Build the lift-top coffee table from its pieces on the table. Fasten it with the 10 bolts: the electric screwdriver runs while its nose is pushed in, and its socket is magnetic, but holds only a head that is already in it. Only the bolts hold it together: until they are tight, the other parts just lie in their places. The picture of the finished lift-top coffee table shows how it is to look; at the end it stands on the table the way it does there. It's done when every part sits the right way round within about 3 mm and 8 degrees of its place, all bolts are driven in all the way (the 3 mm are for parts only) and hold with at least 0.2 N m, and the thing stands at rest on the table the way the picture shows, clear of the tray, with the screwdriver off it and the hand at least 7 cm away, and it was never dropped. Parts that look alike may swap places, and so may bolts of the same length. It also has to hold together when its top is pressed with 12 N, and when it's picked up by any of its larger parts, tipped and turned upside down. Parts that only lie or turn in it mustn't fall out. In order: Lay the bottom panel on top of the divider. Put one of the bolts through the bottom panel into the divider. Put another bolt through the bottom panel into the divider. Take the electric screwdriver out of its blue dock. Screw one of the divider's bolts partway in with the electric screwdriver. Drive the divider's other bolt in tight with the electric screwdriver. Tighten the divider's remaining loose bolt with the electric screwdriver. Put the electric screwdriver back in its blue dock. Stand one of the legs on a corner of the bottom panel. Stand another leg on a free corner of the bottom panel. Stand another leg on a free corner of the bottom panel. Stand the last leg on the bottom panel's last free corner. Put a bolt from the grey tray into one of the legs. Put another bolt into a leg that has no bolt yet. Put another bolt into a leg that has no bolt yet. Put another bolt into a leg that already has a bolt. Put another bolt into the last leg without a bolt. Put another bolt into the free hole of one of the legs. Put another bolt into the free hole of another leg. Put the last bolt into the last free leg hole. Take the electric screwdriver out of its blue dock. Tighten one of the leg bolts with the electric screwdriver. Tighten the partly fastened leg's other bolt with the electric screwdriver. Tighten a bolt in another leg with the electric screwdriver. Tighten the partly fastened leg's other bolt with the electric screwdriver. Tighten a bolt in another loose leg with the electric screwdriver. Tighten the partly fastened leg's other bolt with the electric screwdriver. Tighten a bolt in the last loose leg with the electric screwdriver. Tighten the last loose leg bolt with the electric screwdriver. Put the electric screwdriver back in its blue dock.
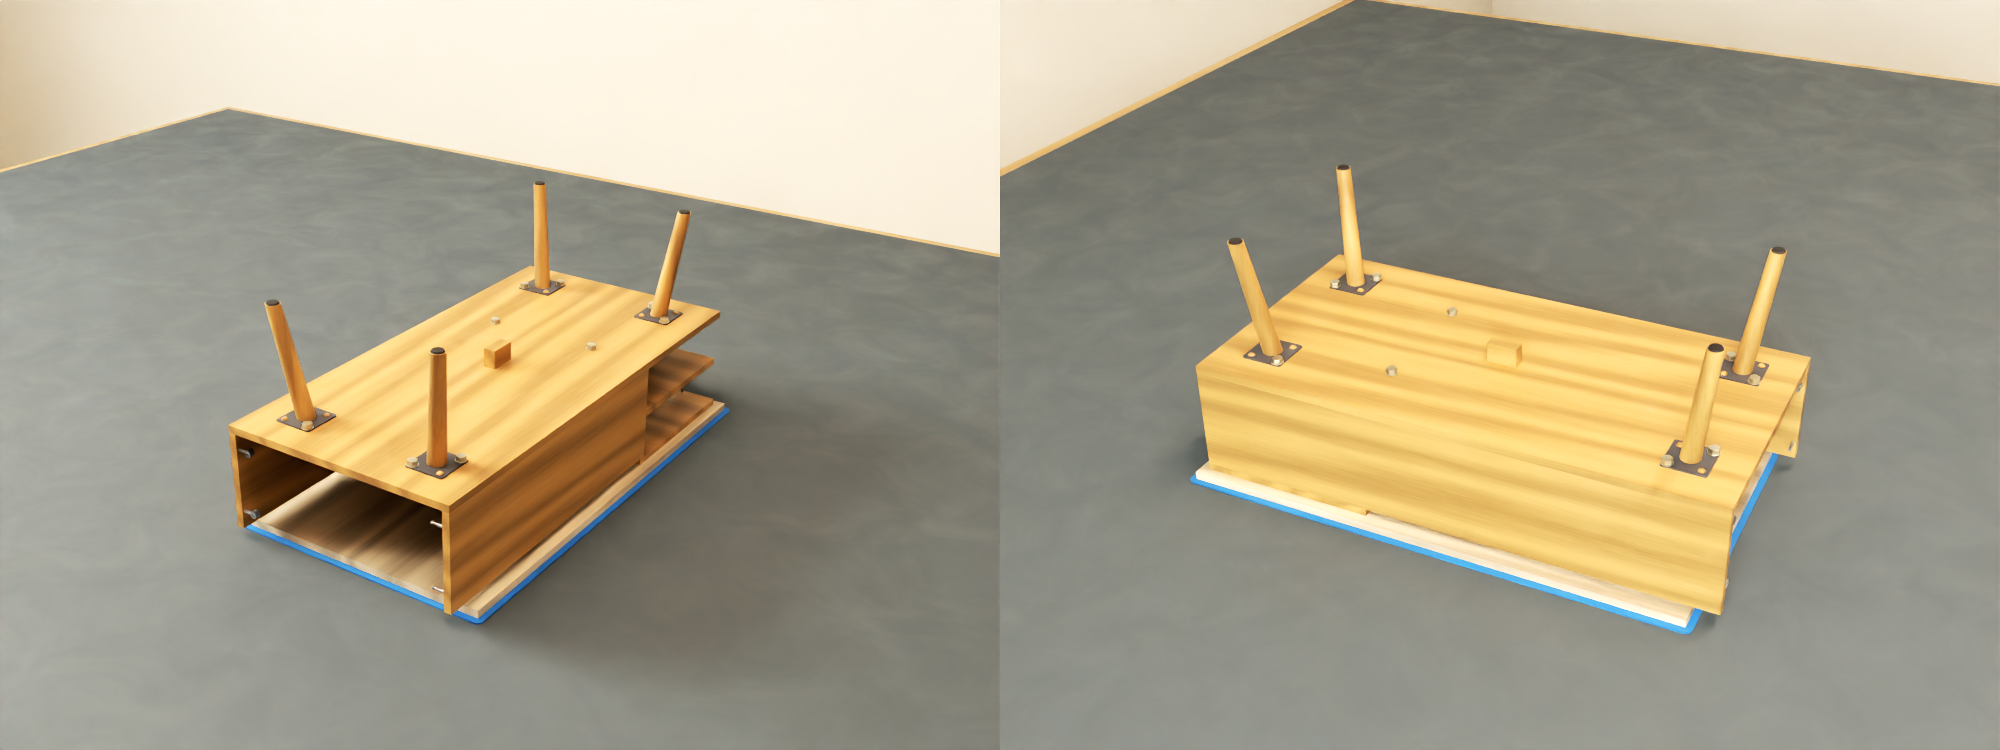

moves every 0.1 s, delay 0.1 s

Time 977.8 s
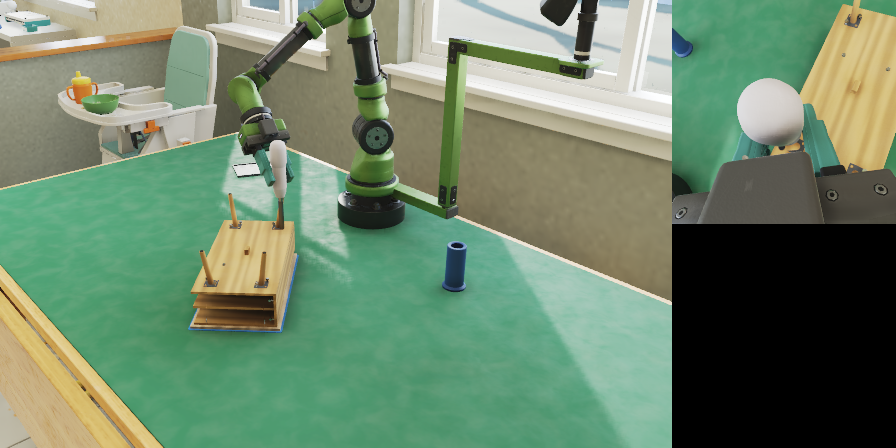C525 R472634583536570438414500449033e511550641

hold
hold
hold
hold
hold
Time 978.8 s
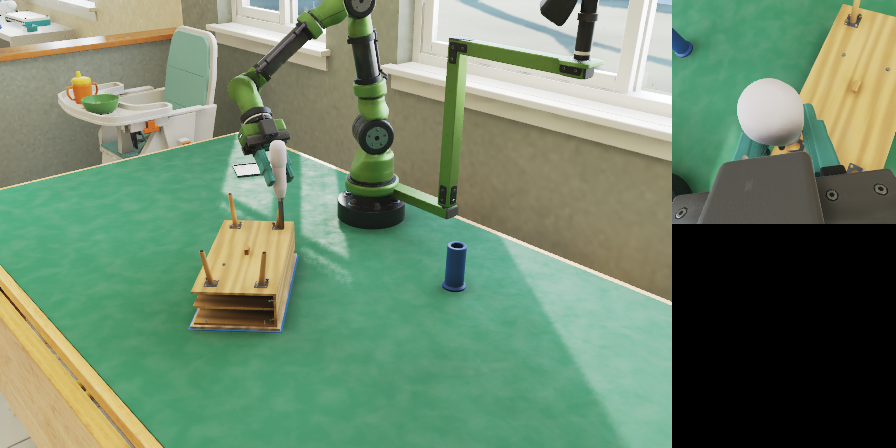C525 R472634583536570438414500449033e511550641

hold
hold
hold
hold
hold
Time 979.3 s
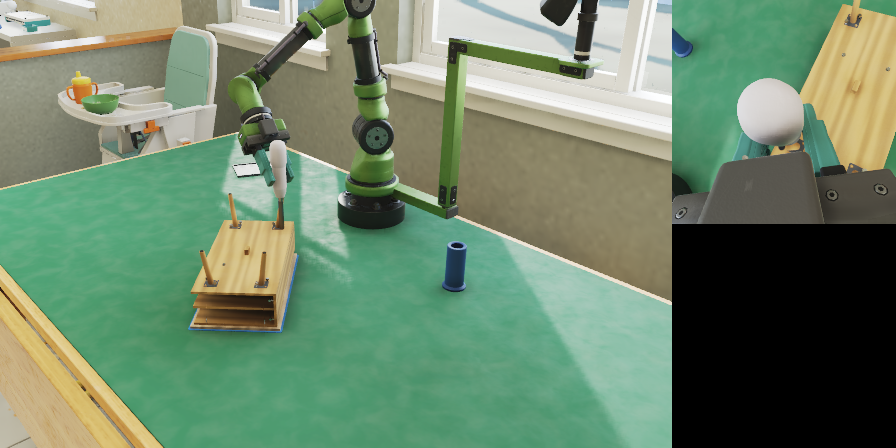C525 R472634583536570438414500449033e511550641

hold
hold
hold
hold
hold
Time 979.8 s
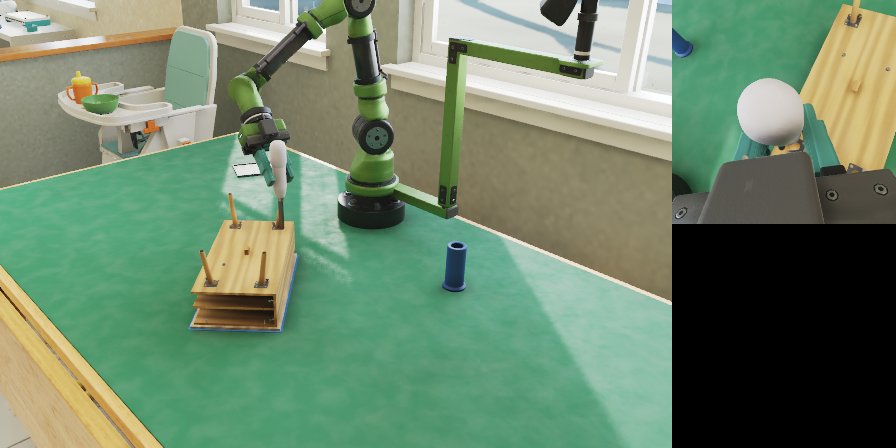C525 R472634583536570438414500449033e511550641

hold
hold
hold
hold
hold
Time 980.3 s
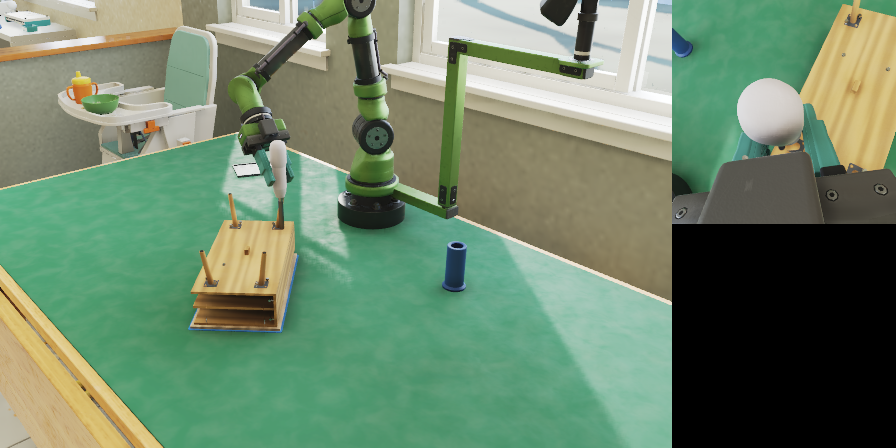C525 R472634583536570438414500449033e511550641

hold
hold
hold
hold
hold
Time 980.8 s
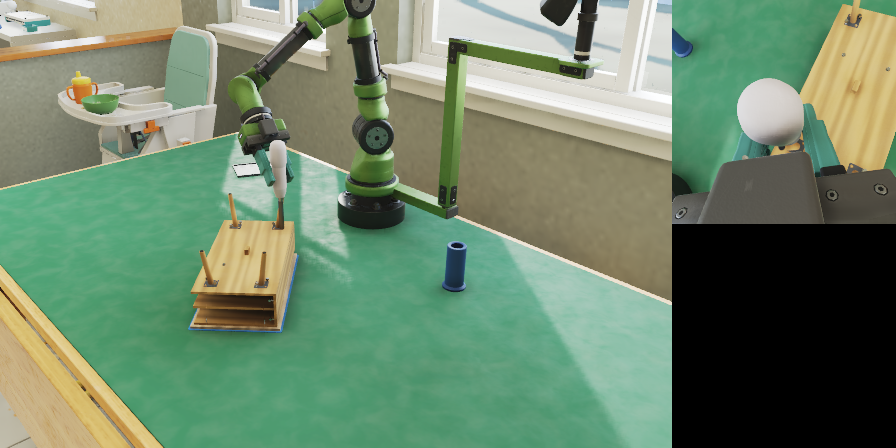C525 R472634583536570438414500449033e511550641

hold
hold
hold
hold
hold
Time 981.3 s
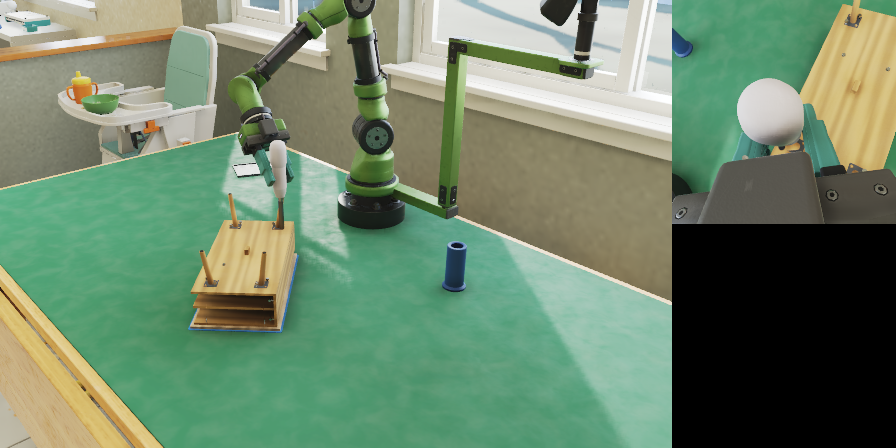C525 R472634583536570438414500449033e511550641

hold
hold
hold
hold
hold
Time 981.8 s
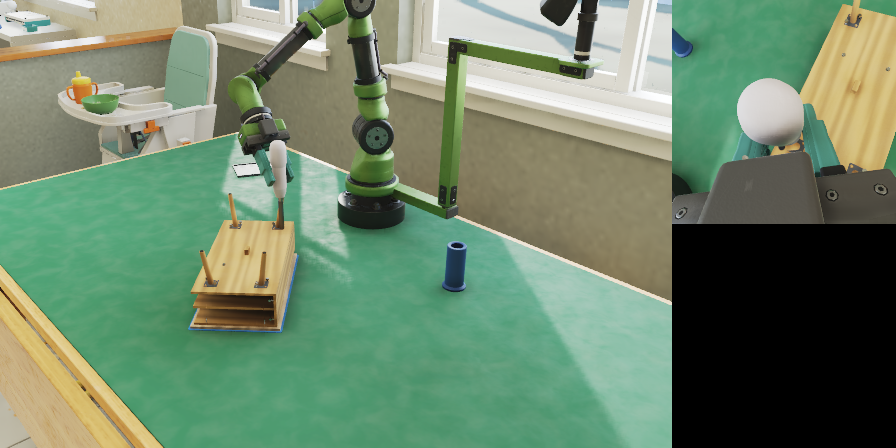C525 R472634583536570438414500449033e511550641

hold
hold
hold
hold
R500504500
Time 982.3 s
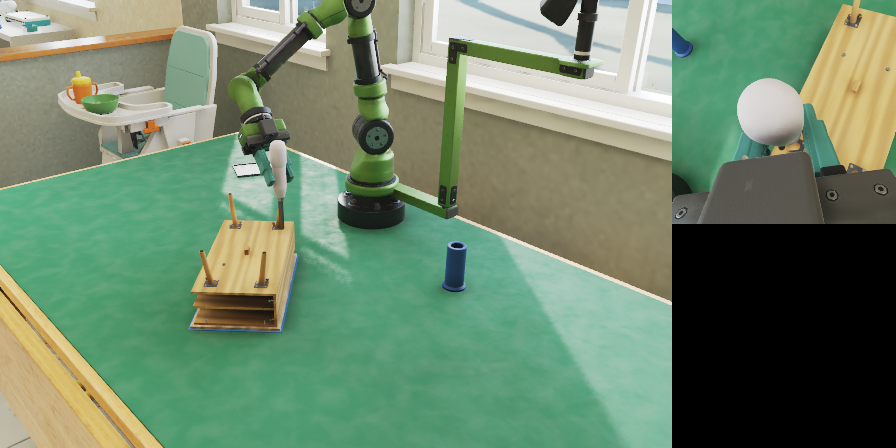C525 R472634583536570438414500449033e511550641

R500500499
R500496498
R500492498
R501490498
R501490497
